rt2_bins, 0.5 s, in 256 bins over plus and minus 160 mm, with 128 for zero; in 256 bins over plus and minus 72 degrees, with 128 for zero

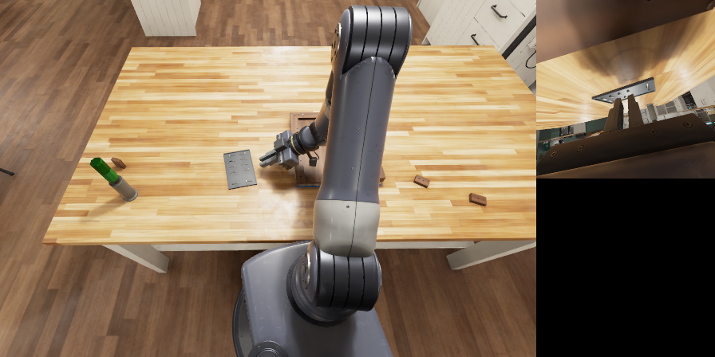R 469 50 806, 15 75 -64, -98 17 -3, 11. Base. Camera 7 138 1480, 50 -11 -86, -22 -98 0

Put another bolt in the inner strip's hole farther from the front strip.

0 126 133 126 130 130 127 229 128 128 128
